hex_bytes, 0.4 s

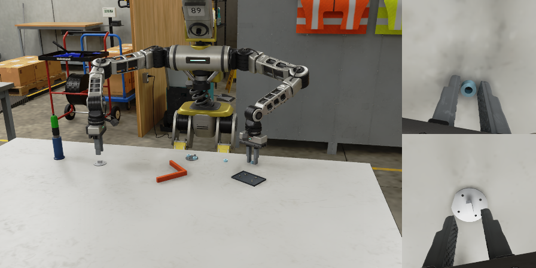R -441 635 1614, 0 100 0, -3 0 -100, 30. L 214 682 1600, 0 100 0, -74 1 67, 23. Base. Camera 697, 0 33 94, 100 1 0

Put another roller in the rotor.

800800800800800800BA48008007C7800800800FFF800800800
